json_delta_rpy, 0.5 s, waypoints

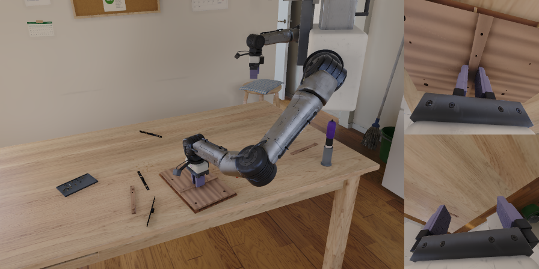R 328 -400 309, 0 0 -100, 0 -100 0, 94. L 479 265 31, -3 -2 -100, 72 -69 -1, 18. Base. Camera 160 1301 763, 25 -87 -43, -97 -25 -4

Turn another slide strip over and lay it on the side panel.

{"right": {"position": {"x": 0.8, "y": -0.3, "z": 0.4}, "rotation": {"roll": 0.1, "pitch": -0.2, "yaw": 0.0}}, "left": {"position": {"x": 2.7, "y": -0.2, "z": 0.0}, "rotation": {"roll": 0.0, "pitch": -0.5, "yaw": 0.0}, "grip": 0.29}, "base": {"forward": -0.1, "left": 0.1, "turn_left": 0.0}}
